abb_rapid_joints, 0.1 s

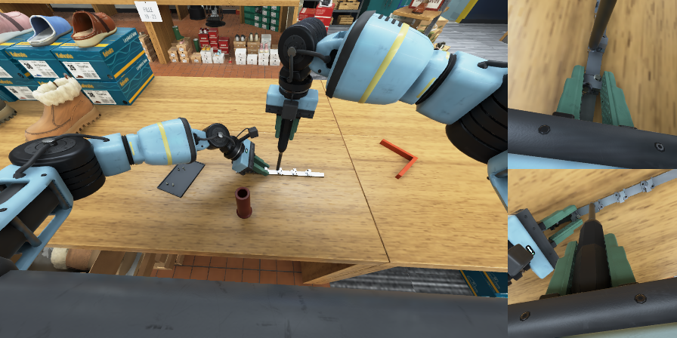R joints 125 16 -90 76 -84 93 70, 572 -63 942, -2 1 -100, -17 -99 -1, 27. L joints 104 23 -98 75 -57 41 -62, 568 -18 781, -1 -74 -67, -100 2 0, 19. Torso joints 371. Base. Camera 201 4 1265, 60 3 -80, 5 -100 0
T_ROB_R: MoveAbsJ [124.8,16.4,-89.6,76.3,-84.3,93.1,69.8], vmax, fine, tool0;
T_ROB_R: g_MoveTo 27.3;
T_ROB_L: MoveAbsJ [104.4,23.2,-97.6,75.0,-57.2,40.7,-62.1], vmax, fine, tool0;
T_ROB_L: g_MoveTo 19.4;
Set_torso [371.3];
Set_base [0.0,0.0,0.0];

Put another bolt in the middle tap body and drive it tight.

T_ROB_R: MoveAbsJ [124.8,16.4,-89.6,76.5,-84.4,93.1,69.9], vmax, fine, tool0;
T_ROB_R: g_MoveTo 0.0;
T_ROB_L: MoveAbsJ [104.3,23.3,-97.5,75.1,-57.2,40.6,-62.3], vmax, fine, tool0;
T_ROB_L: g_MoveTo 0.0;
Set_base [0.0,-0.2,0.0];
